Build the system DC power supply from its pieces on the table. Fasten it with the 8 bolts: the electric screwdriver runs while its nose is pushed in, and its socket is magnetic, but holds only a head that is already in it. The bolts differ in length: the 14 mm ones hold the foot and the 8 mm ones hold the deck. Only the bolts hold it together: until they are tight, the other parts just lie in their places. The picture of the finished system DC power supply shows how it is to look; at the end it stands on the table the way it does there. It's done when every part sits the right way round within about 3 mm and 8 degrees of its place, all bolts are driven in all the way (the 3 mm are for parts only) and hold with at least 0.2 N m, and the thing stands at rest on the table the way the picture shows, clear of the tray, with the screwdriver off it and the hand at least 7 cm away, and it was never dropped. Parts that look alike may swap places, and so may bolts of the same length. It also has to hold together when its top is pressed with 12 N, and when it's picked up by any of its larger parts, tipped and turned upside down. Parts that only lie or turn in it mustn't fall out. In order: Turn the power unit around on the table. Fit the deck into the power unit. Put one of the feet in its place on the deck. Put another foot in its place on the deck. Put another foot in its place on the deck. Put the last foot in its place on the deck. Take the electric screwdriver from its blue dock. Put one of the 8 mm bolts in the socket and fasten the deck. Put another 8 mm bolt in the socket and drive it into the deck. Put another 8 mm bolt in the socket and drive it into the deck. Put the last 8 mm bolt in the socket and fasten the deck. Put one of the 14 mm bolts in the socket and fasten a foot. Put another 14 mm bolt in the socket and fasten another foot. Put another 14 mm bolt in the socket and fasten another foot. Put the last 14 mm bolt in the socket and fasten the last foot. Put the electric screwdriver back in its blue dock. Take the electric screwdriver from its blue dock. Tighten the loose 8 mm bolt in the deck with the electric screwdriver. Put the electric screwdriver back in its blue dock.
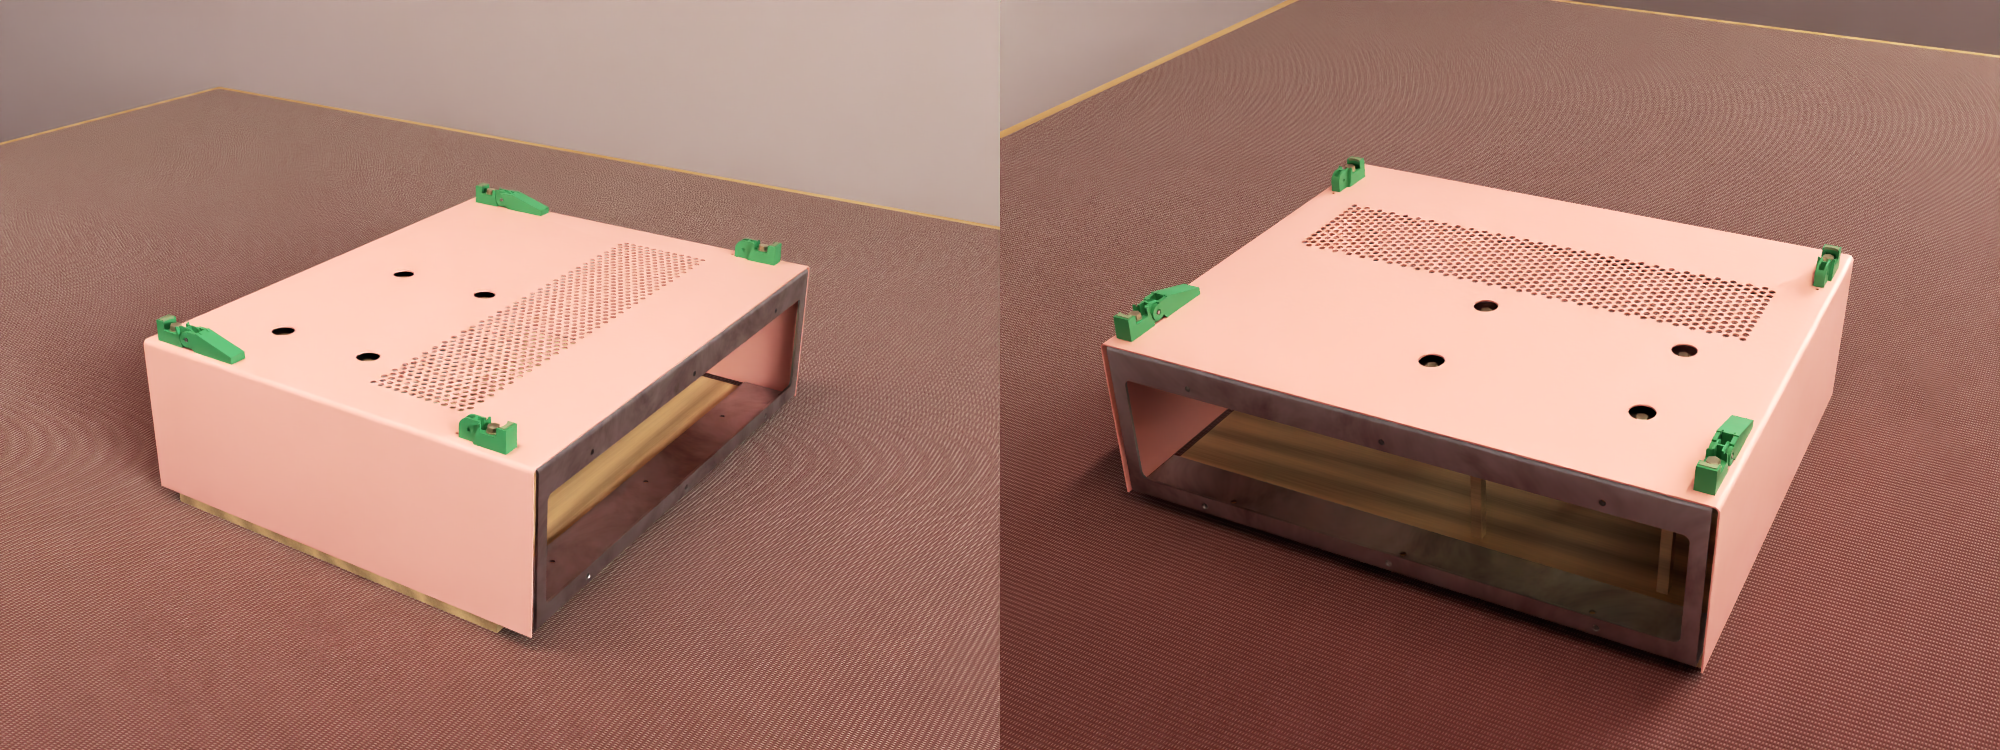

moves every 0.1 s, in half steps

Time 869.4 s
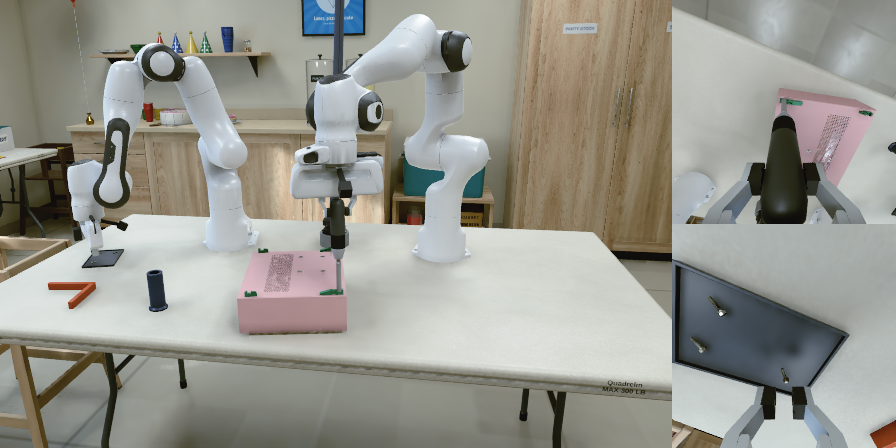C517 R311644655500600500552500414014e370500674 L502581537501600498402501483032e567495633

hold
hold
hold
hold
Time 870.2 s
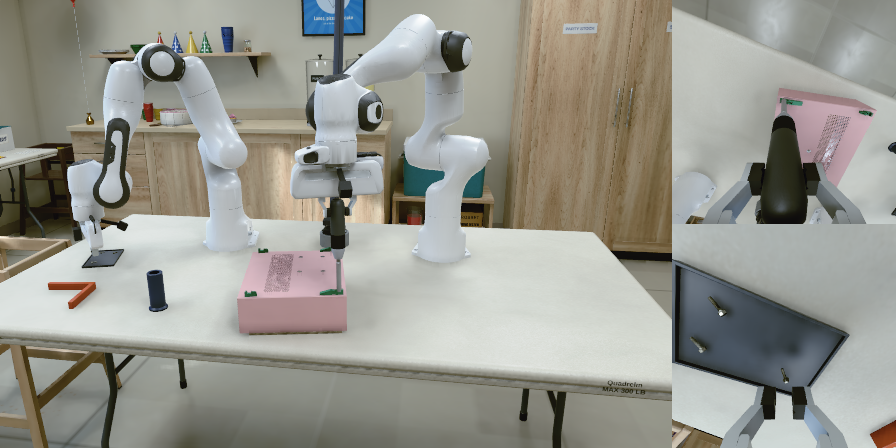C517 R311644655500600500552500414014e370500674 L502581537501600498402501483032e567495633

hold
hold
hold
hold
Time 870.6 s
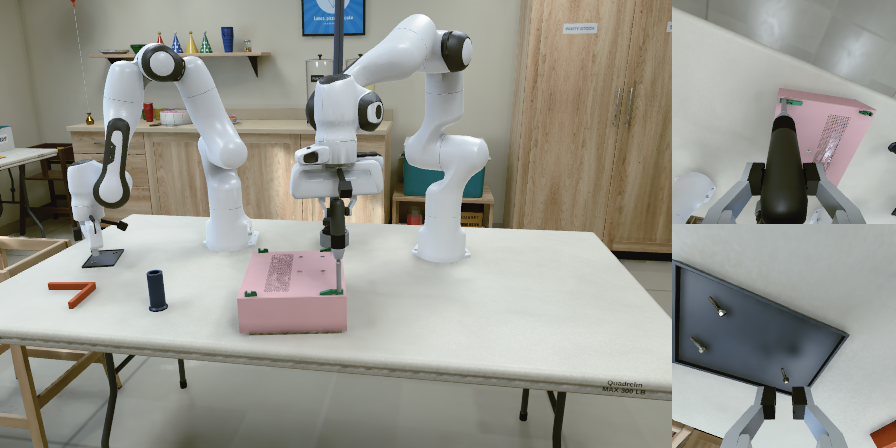C517 R311644655500600500552500414014e370500674 L502581537501600498402501483032e567495633

hold
hold
hold
hold
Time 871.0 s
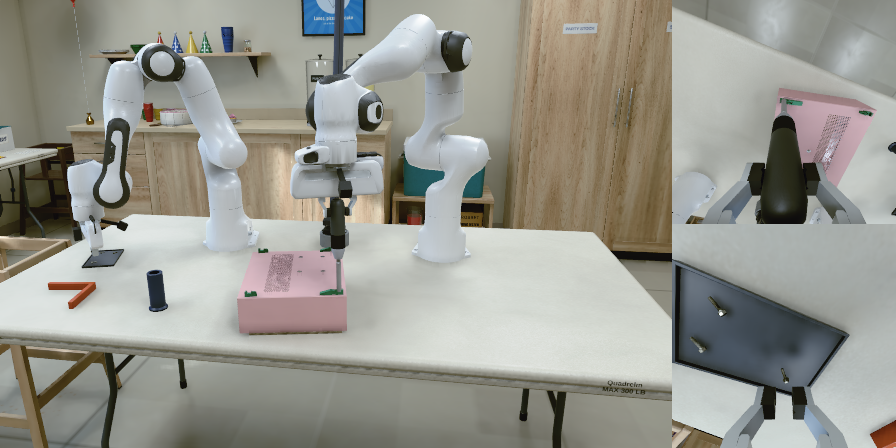C517 R311644655500600500552500414014e370500674 L502581537501600498402501483032e567495633

hold
hold
hold
hold
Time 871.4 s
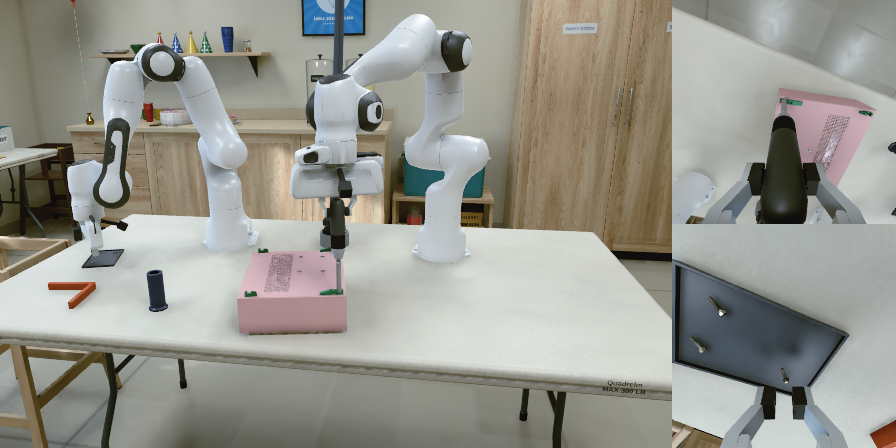C517 R311644655500600500552500414014e370500674 L502581537501600498402501483032e567495633

hold
hold
hold
hold
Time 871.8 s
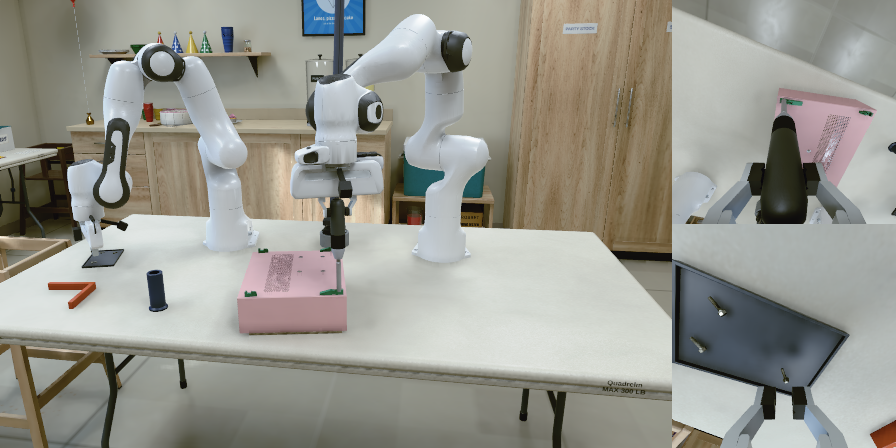C517 R311644655500600500552500414014e370500674 L502581537501600498402501483032e567495633

hold
hold
hold
hold
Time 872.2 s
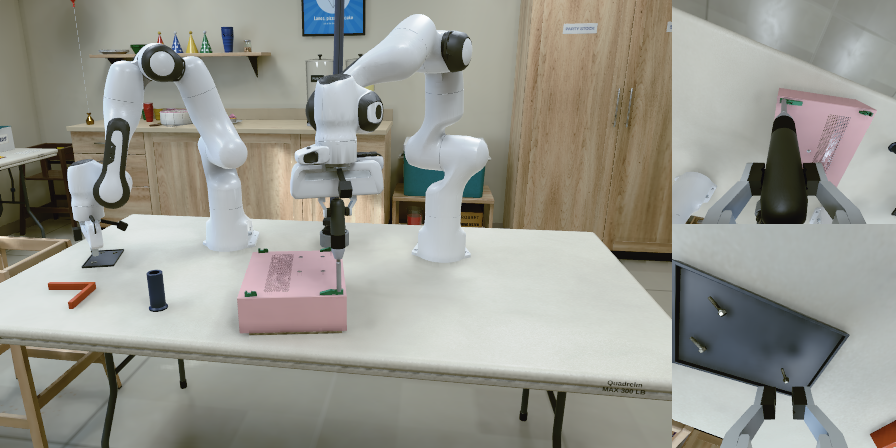C517 R311644655500600500552500414014e370500674 L502581537501600498402501483032e567495633

hold
hold
hold
hold
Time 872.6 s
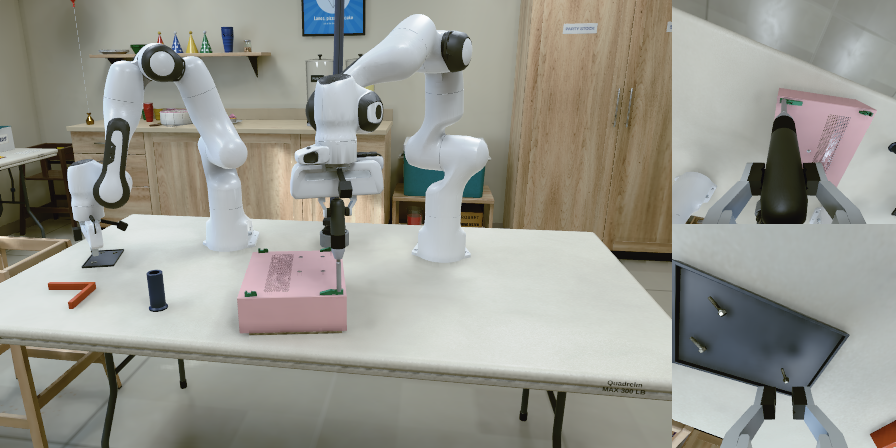C517 R311644655500600500552500414014e370500674 L502581537501600498402501483032e567495633

hold
hold
hold
hold
